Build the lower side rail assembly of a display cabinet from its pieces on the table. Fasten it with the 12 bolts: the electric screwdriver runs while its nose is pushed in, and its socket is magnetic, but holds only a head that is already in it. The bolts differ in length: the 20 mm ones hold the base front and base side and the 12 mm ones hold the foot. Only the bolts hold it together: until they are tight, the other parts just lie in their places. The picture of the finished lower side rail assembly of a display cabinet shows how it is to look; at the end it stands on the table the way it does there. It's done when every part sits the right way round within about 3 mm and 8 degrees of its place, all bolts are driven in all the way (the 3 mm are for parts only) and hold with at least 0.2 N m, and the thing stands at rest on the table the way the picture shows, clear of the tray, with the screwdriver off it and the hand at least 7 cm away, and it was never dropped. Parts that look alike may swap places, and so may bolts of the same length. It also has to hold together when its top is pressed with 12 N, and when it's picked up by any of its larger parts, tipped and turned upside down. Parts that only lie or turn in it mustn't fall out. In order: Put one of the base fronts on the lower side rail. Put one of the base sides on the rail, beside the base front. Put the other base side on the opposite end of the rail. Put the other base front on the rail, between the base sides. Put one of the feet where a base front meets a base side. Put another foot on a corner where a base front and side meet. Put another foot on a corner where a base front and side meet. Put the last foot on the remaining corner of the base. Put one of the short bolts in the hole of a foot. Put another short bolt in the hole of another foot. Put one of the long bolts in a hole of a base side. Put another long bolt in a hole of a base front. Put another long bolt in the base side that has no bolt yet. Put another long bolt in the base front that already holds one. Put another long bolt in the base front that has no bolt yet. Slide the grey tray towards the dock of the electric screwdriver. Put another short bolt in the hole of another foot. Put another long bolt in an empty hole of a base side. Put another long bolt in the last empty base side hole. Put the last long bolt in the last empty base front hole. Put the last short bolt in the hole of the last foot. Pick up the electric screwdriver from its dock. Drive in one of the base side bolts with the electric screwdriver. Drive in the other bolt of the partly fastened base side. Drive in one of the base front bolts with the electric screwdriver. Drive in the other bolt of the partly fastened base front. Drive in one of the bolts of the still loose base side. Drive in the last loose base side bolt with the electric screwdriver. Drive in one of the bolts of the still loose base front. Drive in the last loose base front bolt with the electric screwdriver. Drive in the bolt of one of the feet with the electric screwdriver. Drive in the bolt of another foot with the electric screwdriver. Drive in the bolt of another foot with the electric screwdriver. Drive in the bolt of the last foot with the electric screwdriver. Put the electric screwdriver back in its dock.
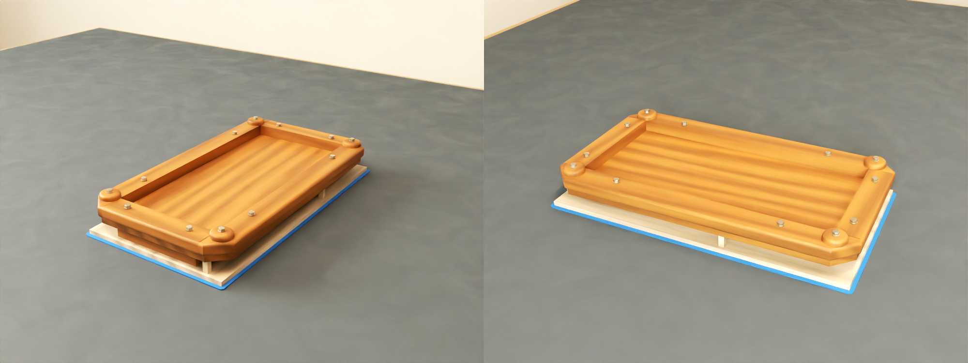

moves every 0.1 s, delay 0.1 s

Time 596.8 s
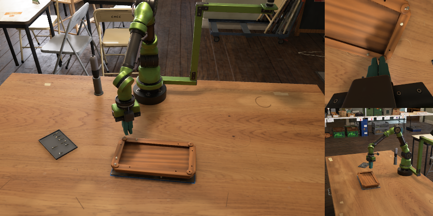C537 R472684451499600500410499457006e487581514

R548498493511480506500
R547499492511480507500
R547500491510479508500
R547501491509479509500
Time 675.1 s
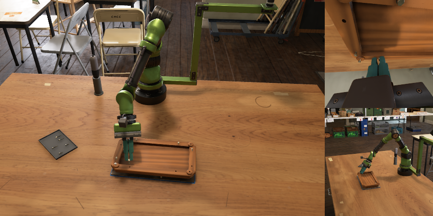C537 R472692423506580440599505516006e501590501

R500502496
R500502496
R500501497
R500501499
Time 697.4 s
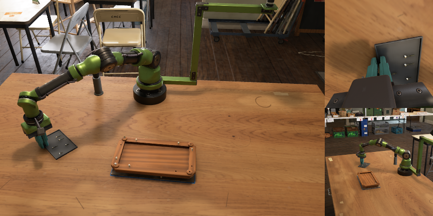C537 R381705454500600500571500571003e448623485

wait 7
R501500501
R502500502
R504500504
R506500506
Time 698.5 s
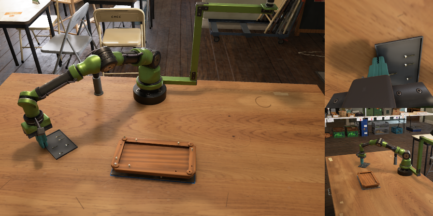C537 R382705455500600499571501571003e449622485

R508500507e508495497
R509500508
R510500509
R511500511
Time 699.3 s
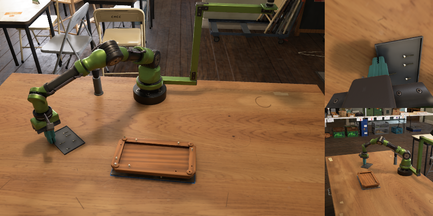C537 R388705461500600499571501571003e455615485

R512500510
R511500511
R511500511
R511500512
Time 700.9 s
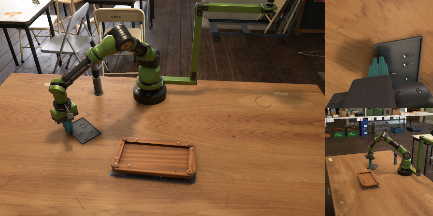C537 R402705475500600499571501571003e465603490

hold
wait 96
R501500501501500500514
R501500501501500500507
hold
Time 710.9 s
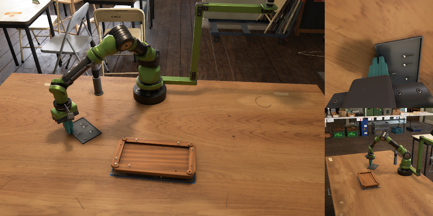C537 R403705476500600500571500571008e465603490

hold
R500495500
R500485500501501500500
R502481500503507502500
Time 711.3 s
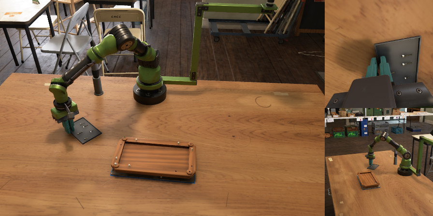C537 R403702476500600501571500570010e466602490

R506487500507517505500
R510494500511525507500
R511496500514528507500
R512497500515529506500
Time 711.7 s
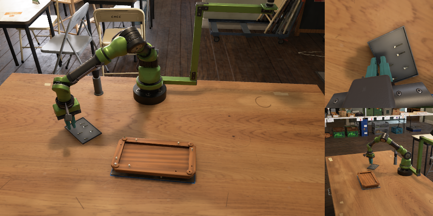C537 R406698476493598517591499542010e478606484

R514498500516530505500
R515497499516530503505
R516497499516530500500
R516497500516530498500
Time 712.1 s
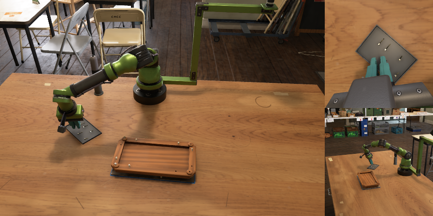C537 R412697476499592539600499503010e482616477

R517496499515530497500
R518496498514529495505
R518496497514528494505
R517498497512525493505
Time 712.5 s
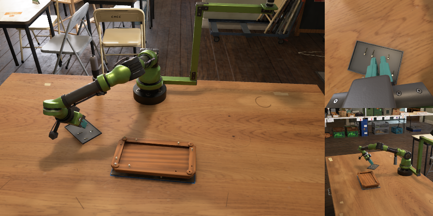C537 R420695476525580554591499459010e475625474

R514502498509520494504
R511506500506514496497
R507509502
R504509503
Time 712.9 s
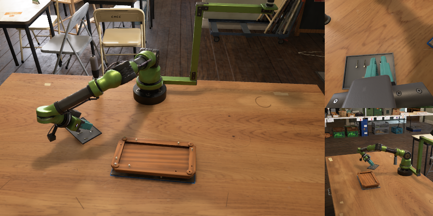C537 R425697475545571554577500436012e467631474

R502507502
R501504501
hold
hold
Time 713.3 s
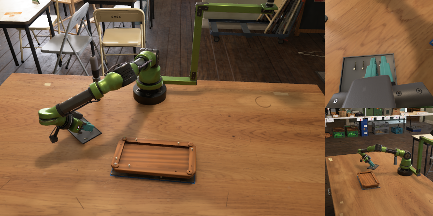C537 R426699476545571554577500436012e468632473

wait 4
Re492489506
Re486481511
Re485481512
Re485484512
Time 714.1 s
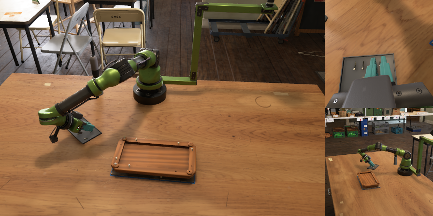C537 R426699476545571554577500436012e463625477

Re485485513
Re484487513
Re483488514
Re483490514
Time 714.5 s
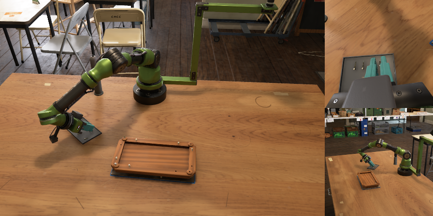C537 R426699476545571555577500436012e458621481

Re483491515
Re483493515
Re484495514
hold
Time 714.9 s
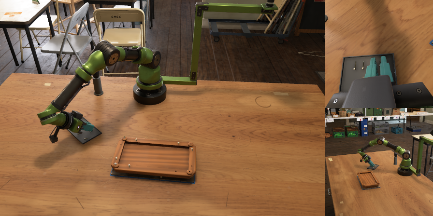C537 R426699476545571554577500436012e448616489

hold
hold
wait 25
R501502501500501500500
R501505501
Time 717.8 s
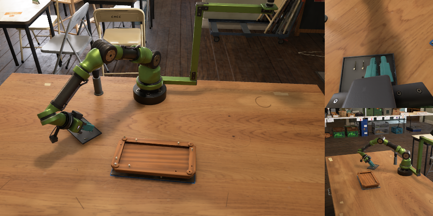C537 R426699476545571554577500436012e448616489

R501507502
R501507502
R500505501
R500504500
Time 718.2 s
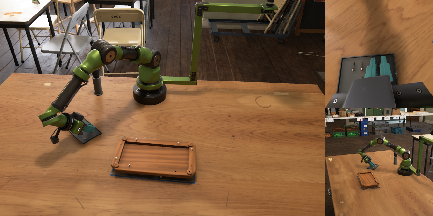C537 R427702477546571554576500435012e448617489

hold
R500502500
hold
hold
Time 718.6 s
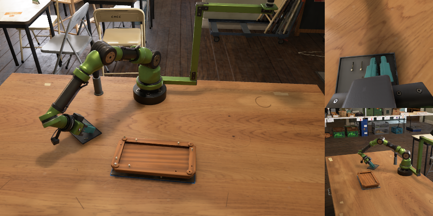C537 R427703477546571554576500435012e447617489

R500500500500500499488
hold
hold
hold
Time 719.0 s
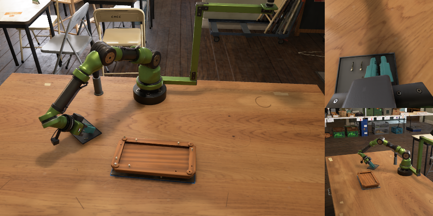C537 R426703477546570554576500435008e447618489

hold
hold
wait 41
R501493500499500501500
R503483499499499501500
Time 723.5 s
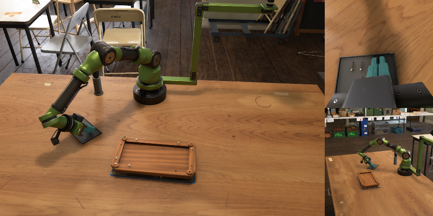C537 R427702477546571554576500435006e448617489

R513482496496493503500e516475507
R527489494491484507500
R538494490488479509500
R542496487486477509500
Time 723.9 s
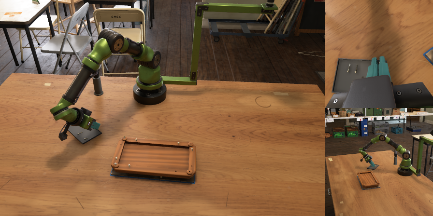C537 R438696474528581552588500453006e460602493

R544496487484476507500
R546496487483476506500
R546495486483477505500e529473527
R546494485483477503500
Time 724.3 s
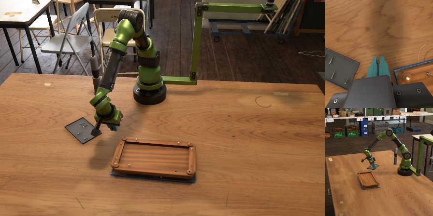C537 R455695470505592538599501483006e473591500

R547495485482476501500
R547495484482476500500
R548495484483476498500
R550494485483476496500
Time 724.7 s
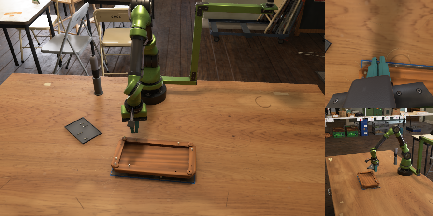C537 R479692463495600508597503525006e484581514

R551494485483476494500
R551494486483476493500
R552494486484476491500
R552493485485477490500
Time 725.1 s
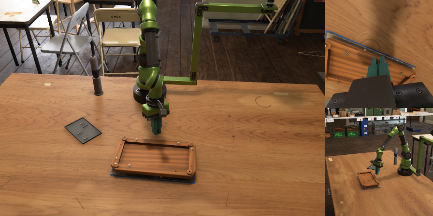C537 R503689457508598483582503558006e487578521

R549494486487478490500
R545494488489480490500
R536499490492484491500e487505488
R525505492494490493500
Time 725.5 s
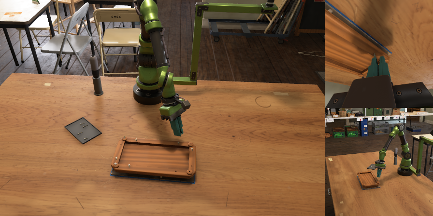C537 R523687453529592472561505579006e485579519

R515509494497495496500
R507511497
R502509498
R501505499
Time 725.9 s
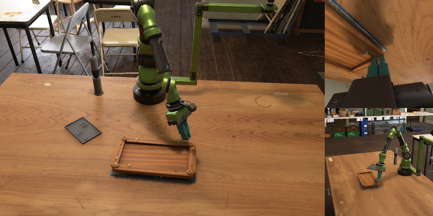C537 R527691451533590471558505581006e483581514

R500502499
hold
R500500500
hold
hold
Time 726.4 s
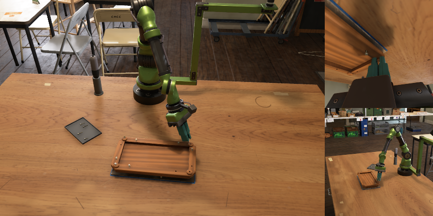C537 R527692451533590471558504581006e483582512

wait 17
R501501499
R502502498
R503502498
R503501497
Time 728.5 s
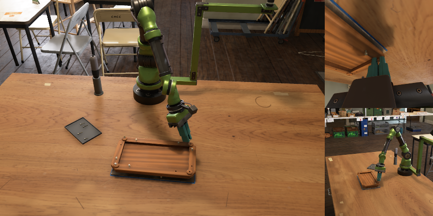C537 R528693450533590471558504581006e483582512

R503501497
R503501498
R502501499
R501501499
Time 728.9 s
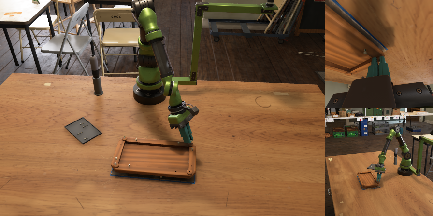C537 R529693449533590471558504581006e484583511

R501502500
hold
R500501500
R500501500
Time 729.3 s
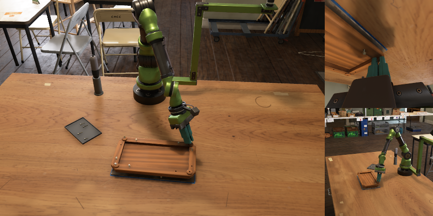C537 R529694449533590471558504581006e485583510

R500501500
R500501500
R500501500
R500501500
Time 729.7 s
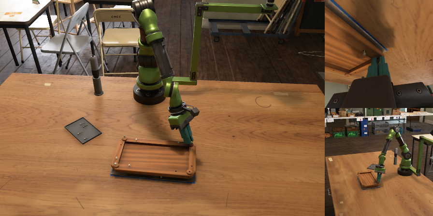C537 R529694449533590471558504581006e485583510

R500501500
R500501500
R500501500
hold
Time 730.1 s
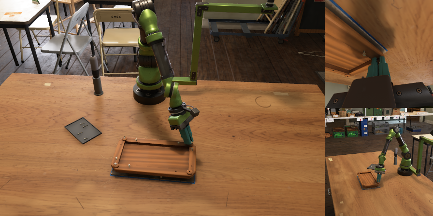C537 R529695449533590471558505581006e485584509

hold
hold
hold
hold
hold
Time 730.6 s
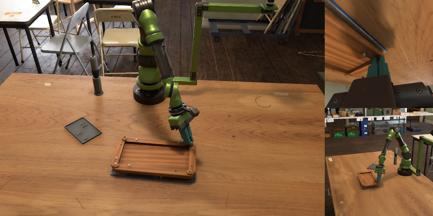C537 R529695449533590471558504581006e485584509

hold
hold
hold
hold
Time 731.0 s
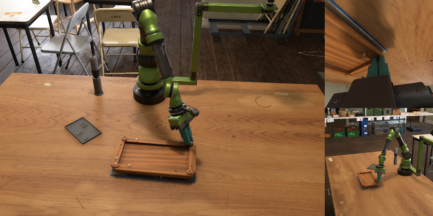C537 R529695449533590471558504581006e485584509

hold
hold
hold
hold
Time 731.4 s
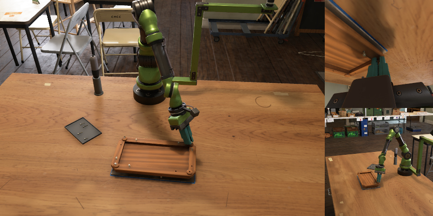C537 R529695449533590471558504581006e485584509

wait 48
R500500500500500500514
R500500500500500500505
hold
hold
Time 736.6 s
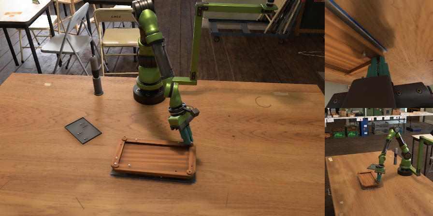C537 R529695449533590471558504581020e485584509

R498495501
R495485503
R483480505502504502500
R467482507506511506500
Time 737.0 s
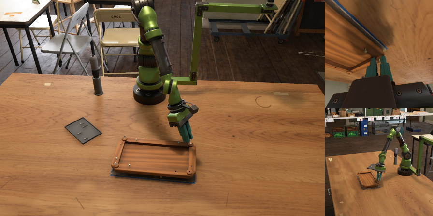C537 R525689450531591472560504580011e484581515

R455486508509517509500
R448489509511520510500
R446491510513521510500
R446493511514522509500
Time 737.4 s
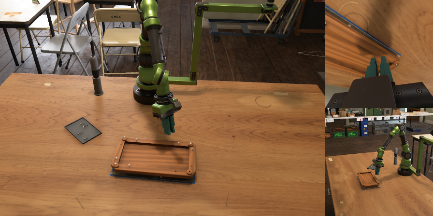C537 R504684454511597481580503560011e487578524

R446496512515522508500
R445499512515522507500
R445501511515522506500e488506484
R446502511516522505500
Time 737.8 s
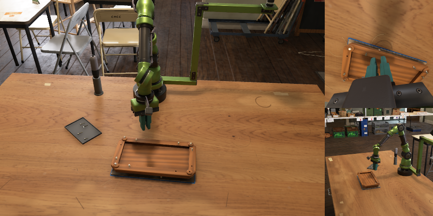C537 R483683458498600498594502535011e486578522

R447503511517521503500
R450503511516521501500
R450503512516521500500
R451504512516521500500
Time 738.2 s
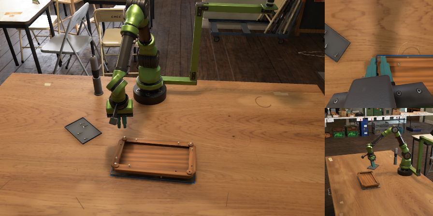C537 R457684463500596527600501499011e477585508

R452506511516521498500
R452508510515521496500
R453509510515521495500
R454510511514521494500e459540478
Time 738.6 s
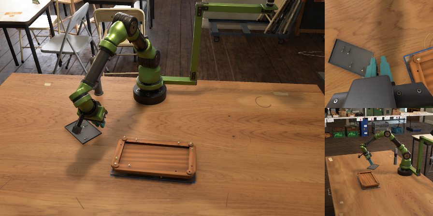C537 R438687466514588545596500470011e468594498

R455512510513520493500
R458513509512519493500
R466514507510516494500
R476514506507512495500
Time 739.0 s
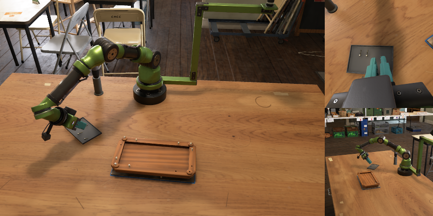C537 R418692470537575554582500443011e450614489

R487514504504507497500
R496513503501503499500
R501509502
R502505502500500500500
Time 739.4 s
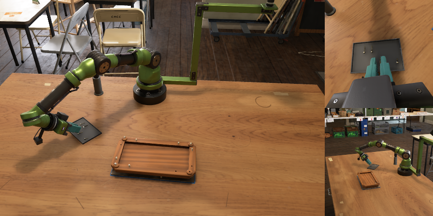C537 R413698472546571554577500436011e441627488

R501503500
hold
hold
hold
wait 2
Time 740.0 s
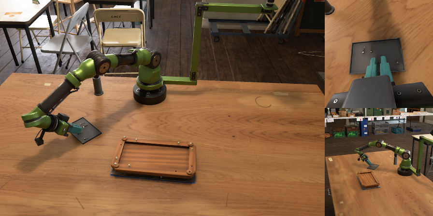C537 R414699472546571554577500436011e441627488

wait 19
R501503501
R502506502
R501507502
R501506501
